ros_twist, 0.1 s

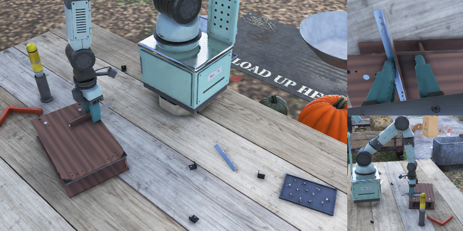R 341 -101 89, 0 0 -100, 11 99 0, 32. Camera 835 708 871, -56 -51 -66, -67 75 -1

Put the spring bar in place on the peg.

twist: {linear: {x: -0.009, y: -0.023, z: 0.013}, angular: {x: 0.00, y: 0.00, z: 0.00}}
gripper: {position: 0.032}
